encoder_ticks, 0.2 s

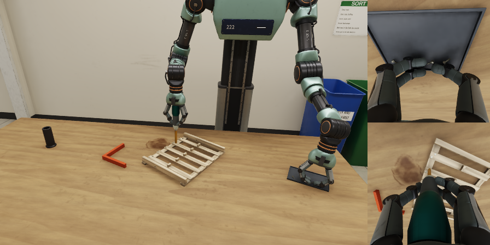R joints -20 18 118 16 -96 -74, 312 -302 131, 2 -1 -100, 13 99 -1, 21, tips 0 -20 145, 12 20 146, -12 17 146. L joints 21 7 50 18 -64 -125, 528 267 4, 13 -16 -98, 44 89 -9, 8, tips 0 13 129, 12 -12 130, -12 -12 131. Torso joints 864. Base. Camera 1306 -138 605, -90 -11 -43, -13 99 1
1816,2253,3394,2233,960,1208,21,0,-20,145,12,20,146,-12,17,146,2282,2127,2615,2248,1315,630,8,0,13,129,12,-12,130,-12,-12,131,864,0,0,2048

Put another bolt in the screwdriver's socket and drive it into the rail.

1818,2250,3384,2231,964,1205,6,0,5,134,12,1,139,-12,1,140,2288,2126,2601,2248,1321,628,2,0,10,130,12,-8,131,-12,-8,131,864,0,0,2048
